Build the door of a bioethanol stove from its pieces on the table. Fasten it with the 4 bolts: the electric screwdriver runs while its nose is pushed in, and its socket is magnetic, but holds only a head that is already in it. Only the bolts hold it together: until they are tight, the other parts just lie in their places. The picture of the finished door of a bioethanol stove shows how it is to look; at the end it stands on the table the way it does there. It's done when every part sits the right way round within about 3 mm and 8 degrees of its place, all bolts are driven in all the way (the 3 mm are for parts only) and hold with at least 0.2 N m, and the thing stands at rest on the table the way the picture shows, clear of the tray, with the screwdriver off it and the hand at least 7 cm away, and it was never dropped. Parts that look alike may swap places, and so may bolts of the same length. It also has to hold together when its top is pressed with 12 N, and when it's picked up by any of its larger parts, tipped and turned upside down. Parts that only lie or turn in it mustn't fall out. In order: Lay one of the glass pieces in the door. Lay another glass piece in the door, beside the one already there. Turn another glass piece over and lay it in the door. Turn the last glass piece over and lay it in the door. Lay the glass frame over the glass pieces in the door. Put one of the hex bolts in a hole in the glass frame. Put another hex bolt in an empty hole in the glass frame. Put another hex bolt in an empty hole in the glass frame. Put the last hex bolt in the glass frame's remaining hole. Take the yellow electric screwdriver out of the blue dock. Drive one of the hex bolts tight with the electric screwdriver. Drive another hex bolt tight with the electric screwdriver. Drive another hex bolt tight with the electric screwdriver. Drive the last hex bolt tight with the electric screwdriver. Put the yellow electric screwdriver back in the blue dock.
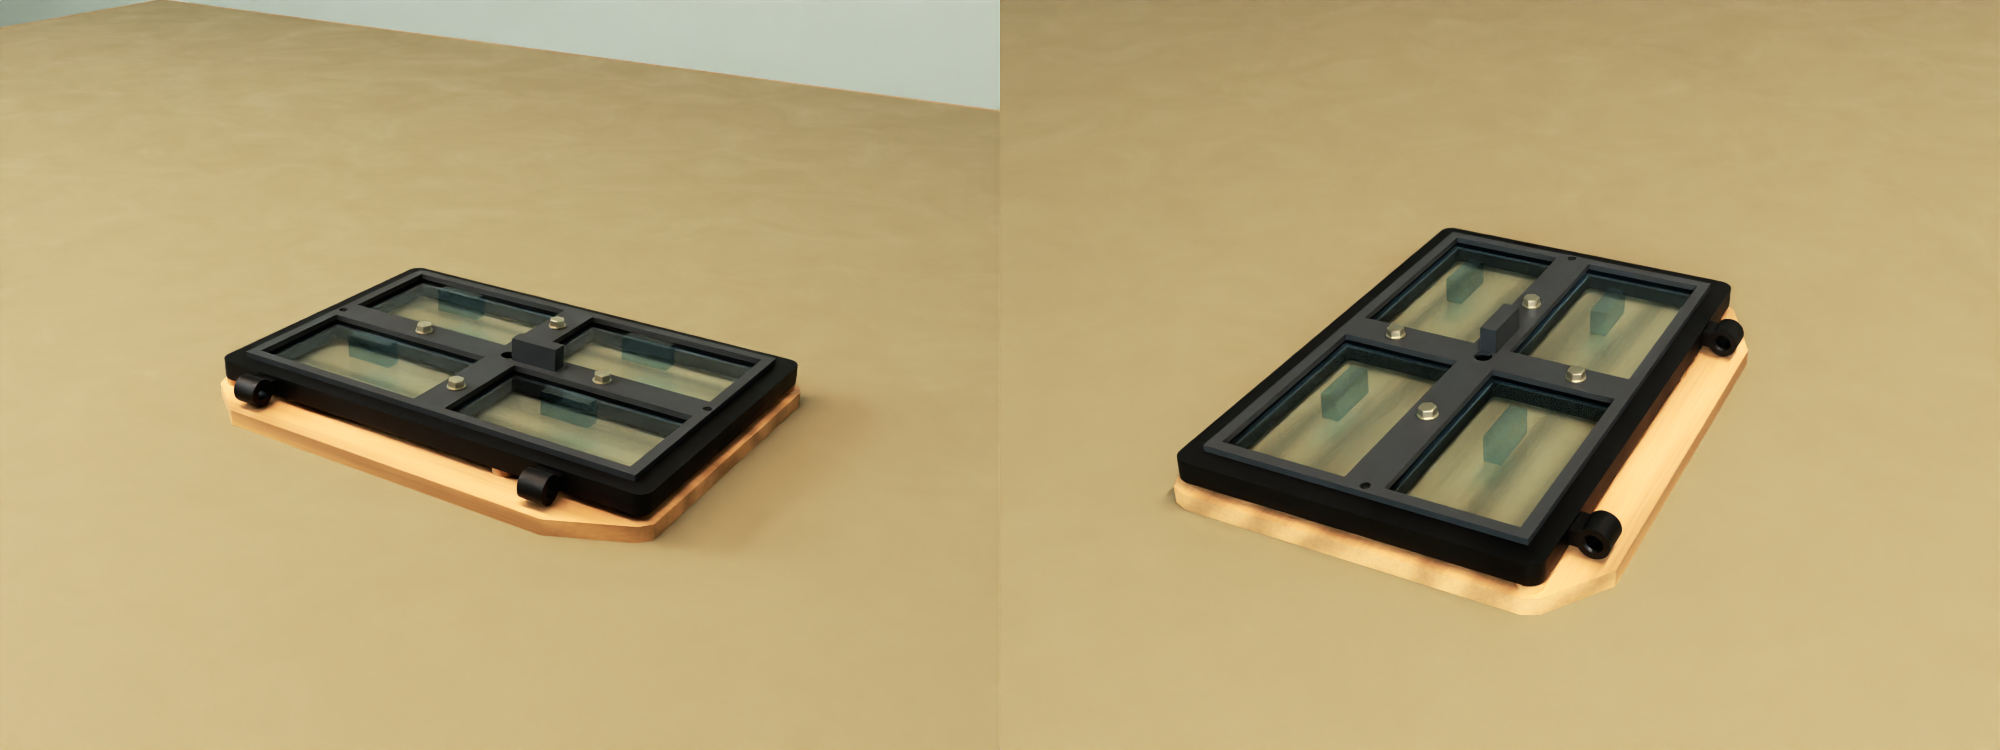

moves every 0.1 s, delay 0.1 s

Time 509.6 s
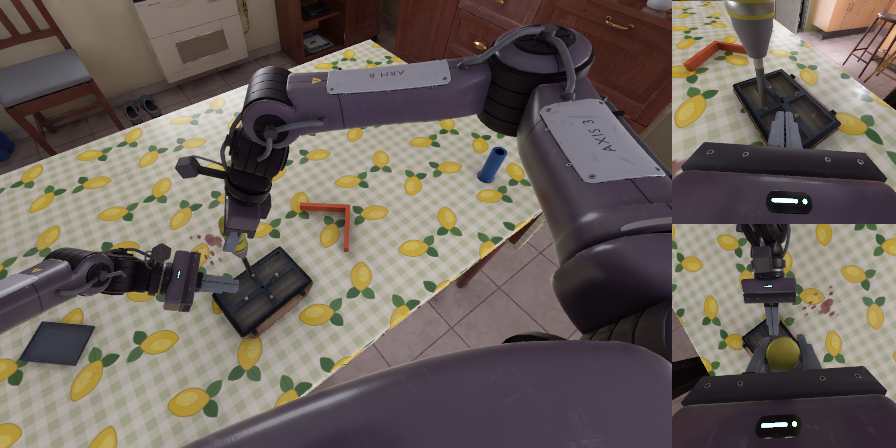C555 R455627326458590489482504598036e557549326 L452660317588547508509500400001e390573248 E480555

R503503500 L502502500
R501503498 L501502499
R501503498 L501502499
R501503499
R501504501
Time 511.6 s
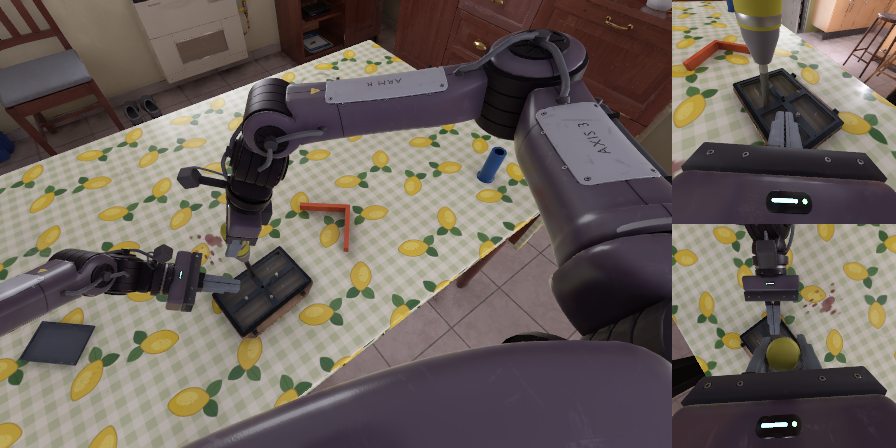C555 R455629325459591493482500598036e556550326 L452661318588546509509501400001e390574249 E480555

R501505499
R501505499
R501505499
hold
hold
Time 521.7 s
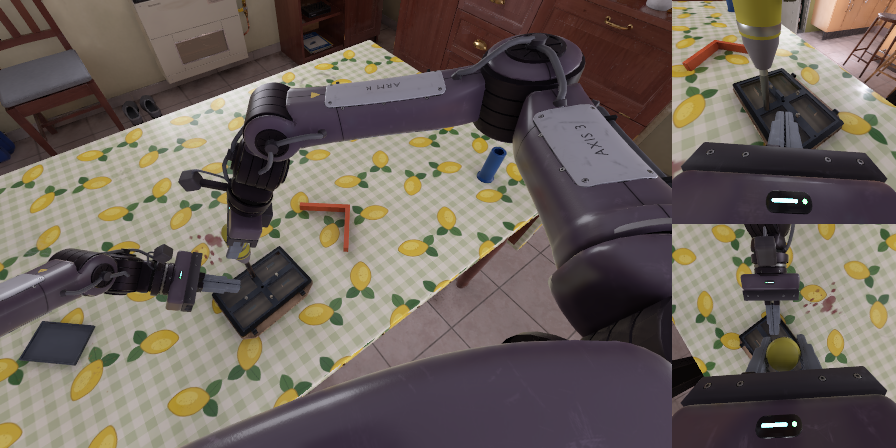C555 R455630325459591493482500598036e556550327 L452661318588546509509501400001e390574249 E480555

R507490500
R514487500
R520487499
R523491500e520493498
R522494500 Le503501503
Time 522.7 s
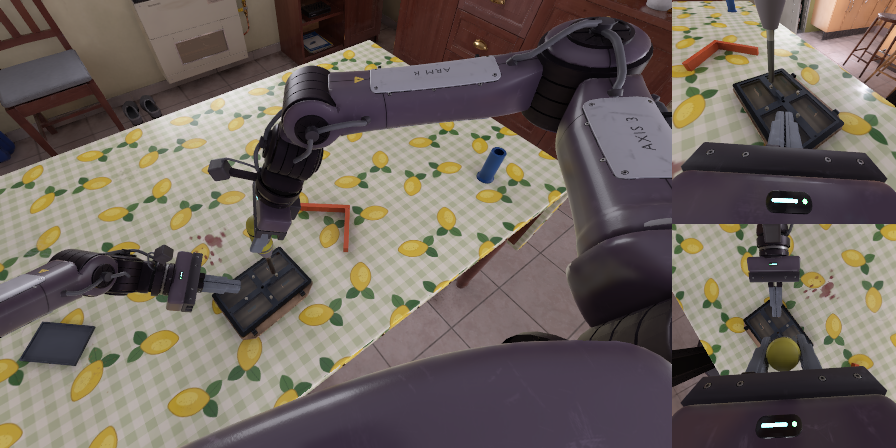C555 R467625325459591493482500598036e568546325 L452661318588546509509501400001e390574249 E480555

hold
hold
hold
hold
hold
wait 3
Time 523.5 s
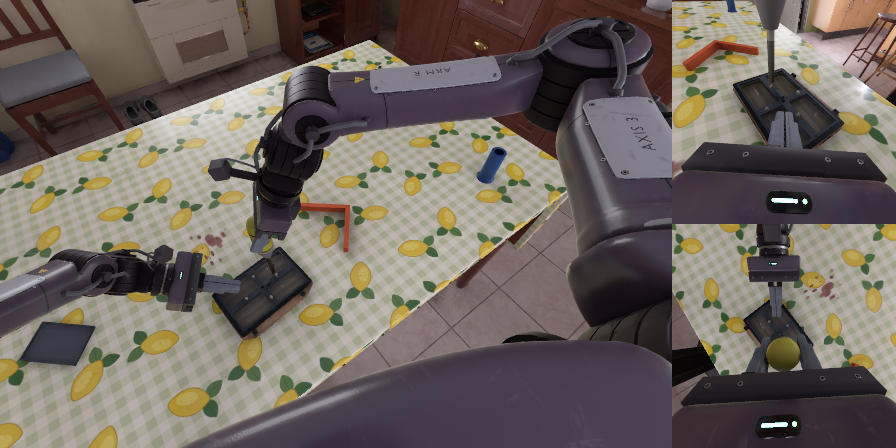C555 R467625325459591493482500598036e568546325 L452661318588546509509501400001e390574249 E480555

hold
hold
hold
hold
hold
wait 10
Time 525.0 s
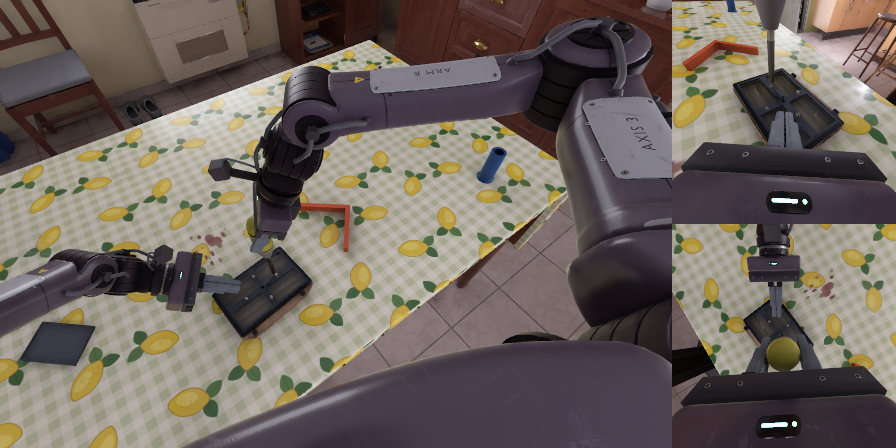C555 R467625325459591493482500598036e568546325 L452661318588546509509501400001e390574249 E480555

hold
hold
hold
hold
hold
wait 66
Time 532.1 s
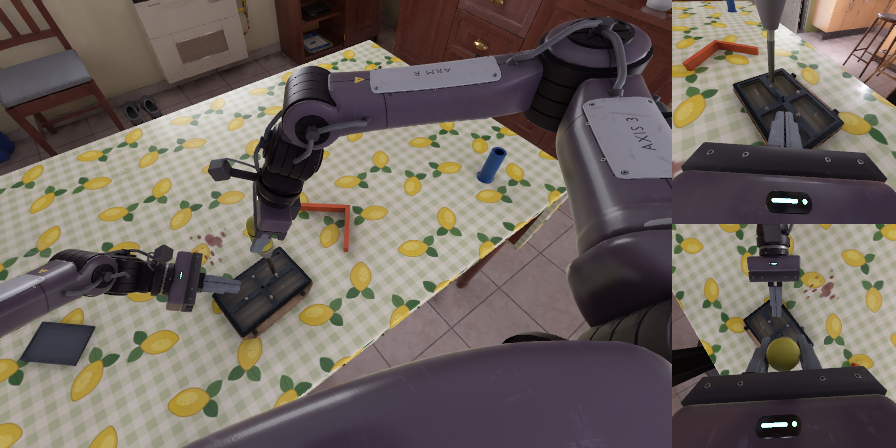C555 R467625325459591493482500598036e568546325 L452661318588546509509501400001e390574249 E480555

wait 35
R501499500
R501500502499500499500
R501502504497500498500
R501503505496500498500
R501503504496500498500
R500503503
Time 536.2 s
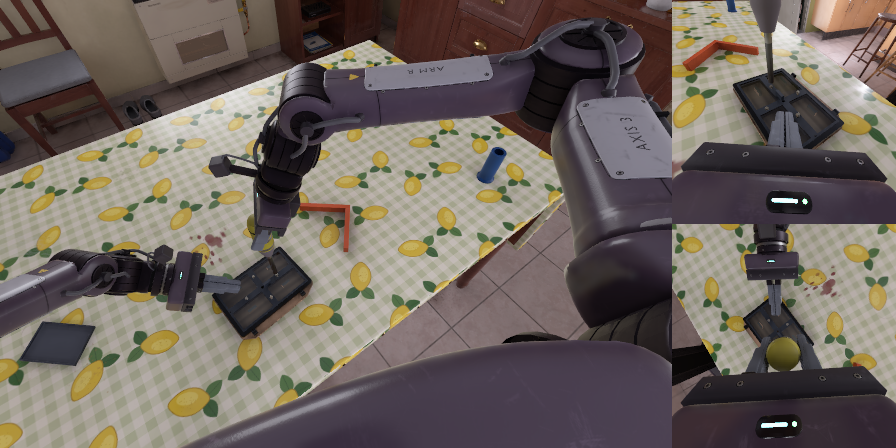C555 R467627327461591488482505598036e566547326 L452661318588546509509501400001e390574249 E480555

R500503502499500499500
R501503500
R501503499
R501503499
R501504499
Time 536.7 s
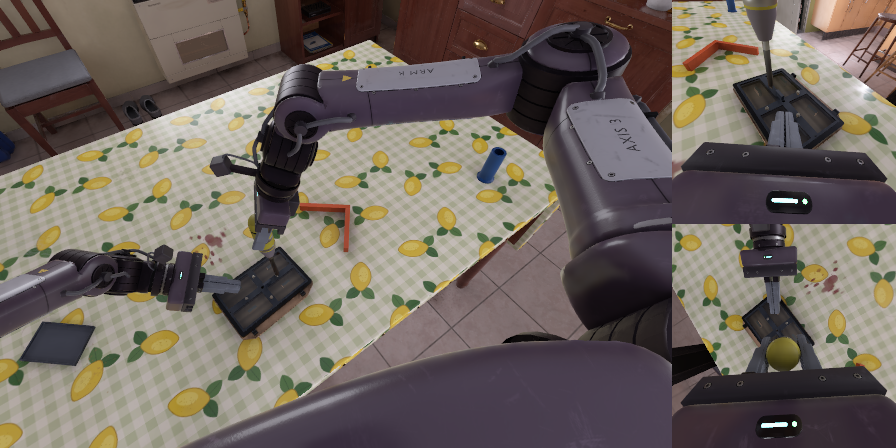C555 R467629328462592487482507598036e565548326 L452662318588546509509501400001e390574249 E480555

R502505500
R502504500
R501503499
hold
R501502498
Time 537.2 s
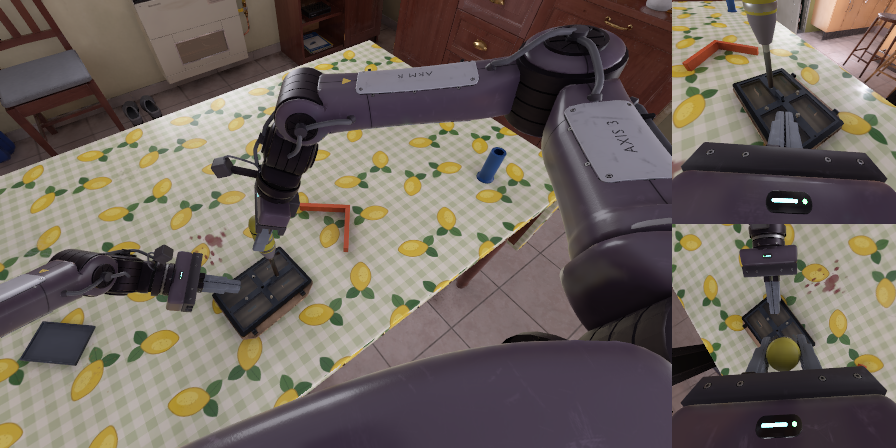C555 R467630328463592486482508598036e564548326 L452662318588546509509501400001e390575249 E480555

R502502498
R502502499
R502502500
hold
hold
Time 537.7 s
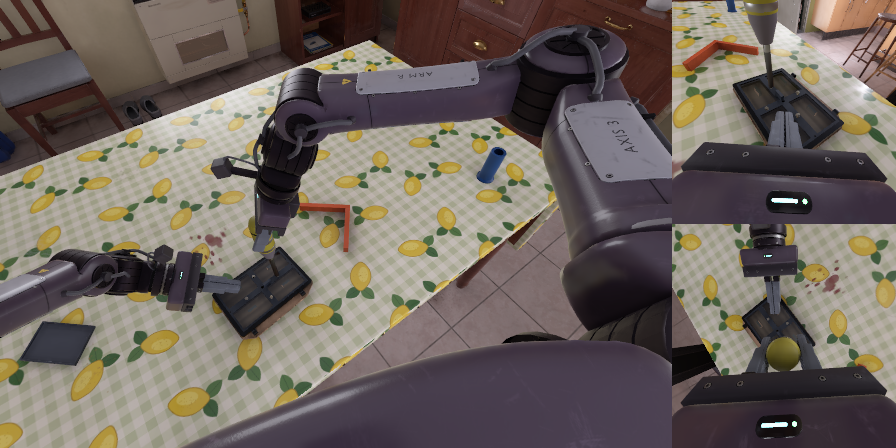C555 R467630328462592486482508598036e565548326 L452662318588546509509501400001e390575249 E480555

hold
R501502499
hold
R502502498501500500500
R503501497502500501500
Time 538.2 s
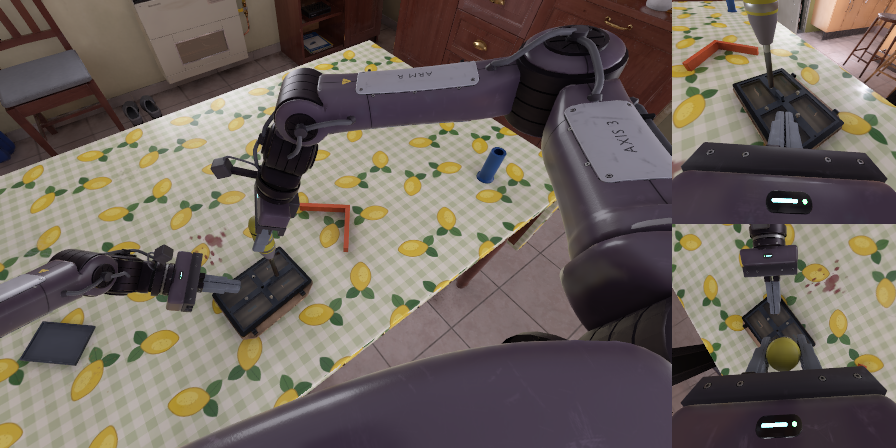C555 R467630328463592486482507598036e565548326 L452662318588546509509501400001e390575249 E480555

R504500495503500502500
R504499495504500502500
R504499495504500502500
R503500496
R502501498502500500500
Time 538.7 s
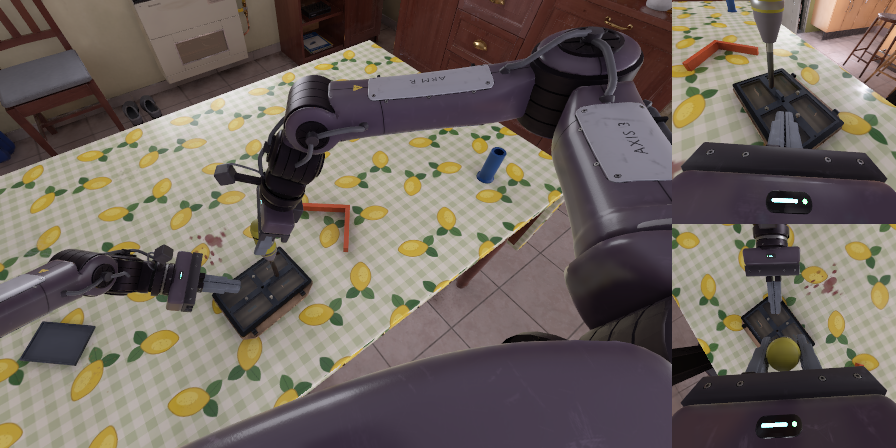C555 R468629326459591492482501598036e569549325 L452661318588546509509501400001e390574249 E480555

R502502499501500500500
R502504499
R501505499
R501505499
R501505499
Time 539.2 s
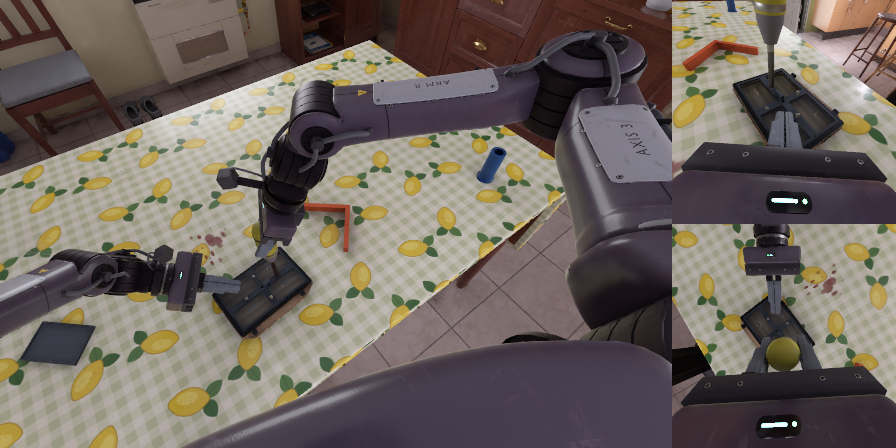C555 R468630326459591493482500598036e569549325 L452662318588546509509501400001e390575250 E480555

hold
hold
R501504499
hold
R501505499
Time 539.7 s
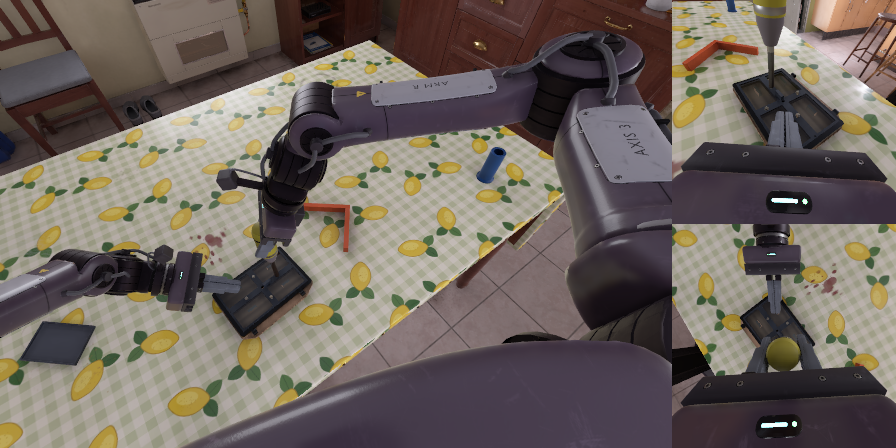C555 R468631326459591493482500598036e569550326 L452662318588546509509501400001e390575250 E480555

hold
hold
hold
hold
hold
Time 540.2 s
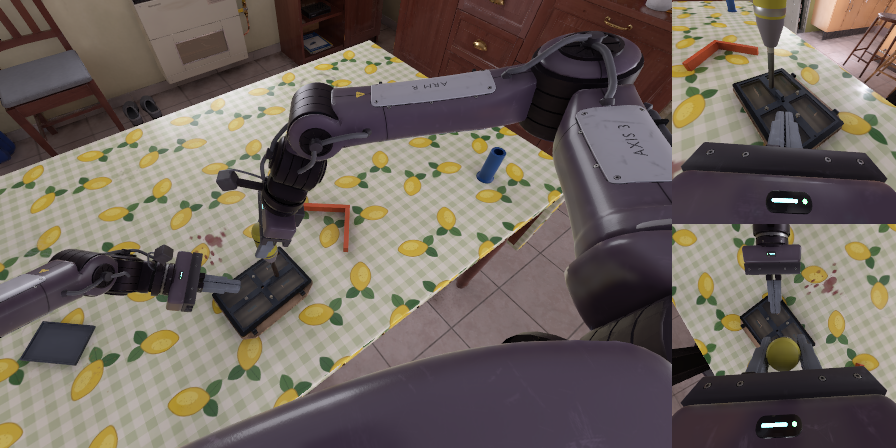C555 R468631326459591493482500598036e569550326 L452662318588546509509501400001e390575250 E480555

hold
R501504500
hold
R502505499
hold
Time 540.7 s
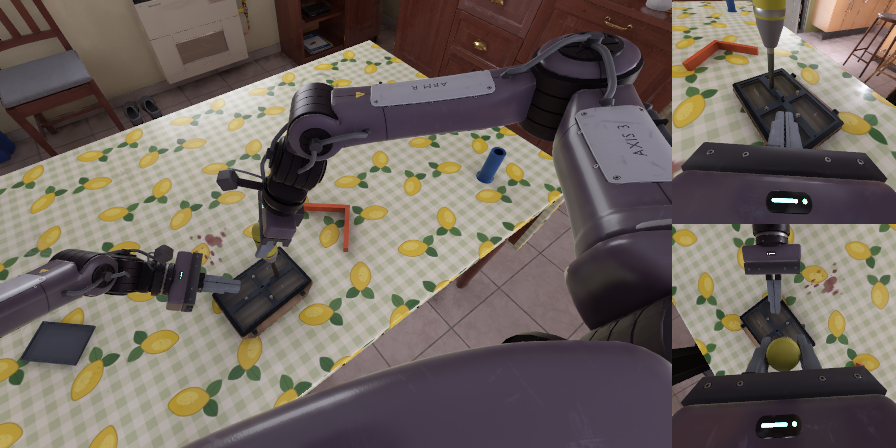C555 R468631326459591493482500598036e569550326 L452662318588546509509501400001e390575250 E480555

hold
hold
hold
hold
hold
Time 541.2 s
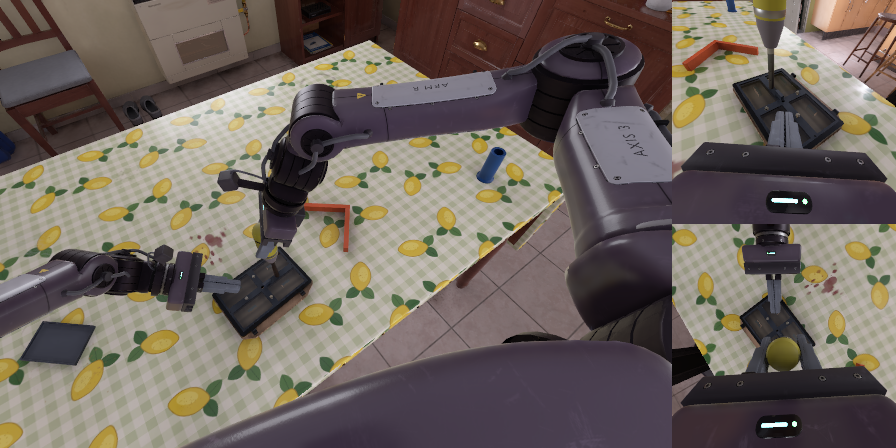C555 R468631326459591493482500598036e569550326 L452662318588546509509501400001e390575250 E480555

hold
hold
hold
hold
hold
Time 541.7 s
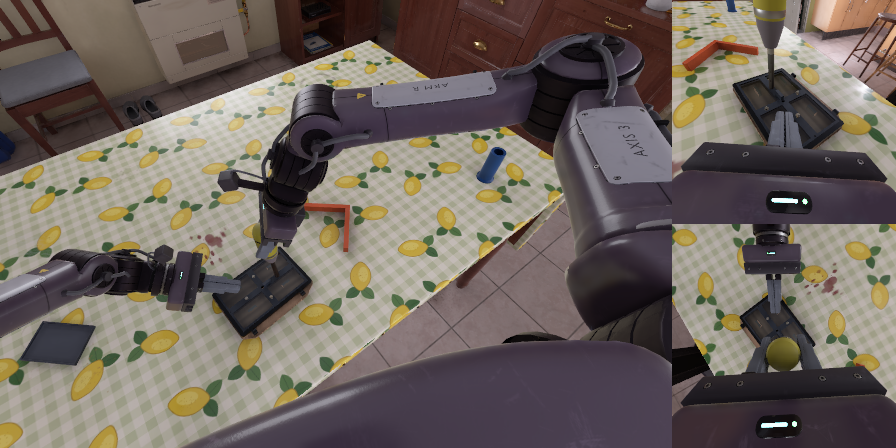C555 R468631326459591493482500598036e569550326 L452662318588546509509501400001e390575250 E480555

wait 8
R501502499
R501500499
R501498499
R501496498
R500492496
R499488490
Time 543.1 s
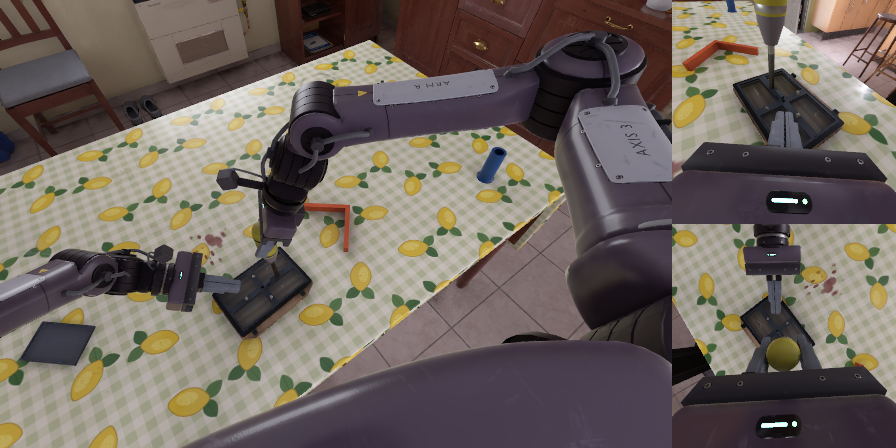C555 R468630325459591494482499598036e570549325 L452661318588546508509501400001e390574249 E480555

R498485480
R497488475
R496492475
R496496479
R497499486
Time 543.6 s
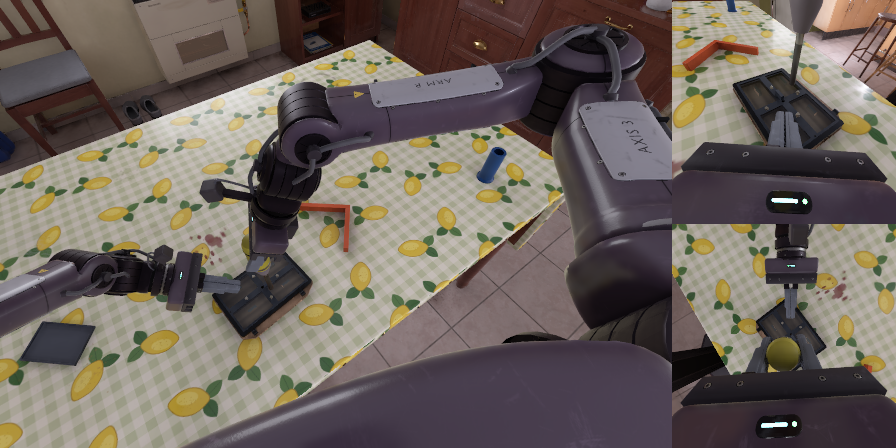C555 R466625314459591493482499598036e567548326 L452661318588546509509501400001e390574249 E480555

R498499493
R500499497
hold
hold
hold
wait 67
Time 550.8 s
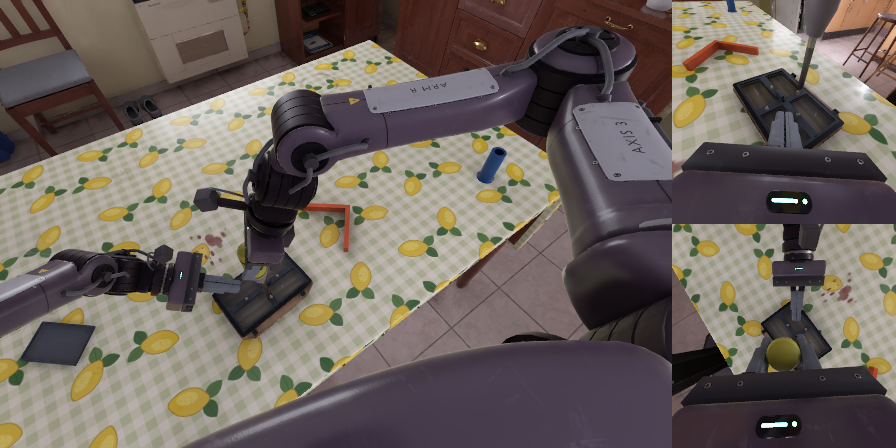C555 R466625312459591493482500598036e567548326 L452662318588546509509501400001e390574249 E480555

hold
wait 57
R502499501499500500500
R503501503498500501500
R504502505497500502500
R504501505496500502500
